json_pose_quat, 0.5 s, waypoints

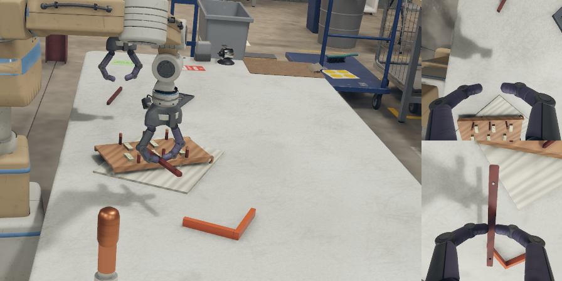R 383 -244 98, -1 0 -100, 95 32 -1, 8, tips 0 -13 129, 0 11 129. L 371 295 130, 0 0 -100, 98 21 0, 29, tips 0 23 130, 0 -23 130. Base. Camera 33 -1693 739, 29 89 -36, 96 -27 9
{"right": {"position": [0.383, -0.244, 0.098], "rotation": [0.001, -0.585, -0.811, 0.004], "gripper": 0.008, "thumb": [0.000, -0.013, 0.129], "index": [0.000, 0.011, 0.129]}, "left": {"position": [0.371, 0.295, 0.130], "rotation": [0.002, 0.627, 0.779, 0.001], "gripper": 0.029, "thumb": [0.000, 0.023, 0.130], "index": [0.000, -0.023, 0.130]}, "base": [0.000, 0.000, 0.000]}

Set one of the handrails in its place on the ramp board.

{"right": {"position": [0.383, -0.248, 0.097], "rotation": [0.002, -0.585, -0.811, 0.001], "gripper": 0.000, "thumb": [0.000, -0.010, 0.128], "index": [0.000, 0.005, 0.126]}, "left": {"position": [0.371, 0.291, 0.132], "rotation": [0.001, 0.627, 0.779, 0.003], "index": [0.000, -0.022, 0.130]}, "base": [0.003, 0.019, 0.002]}
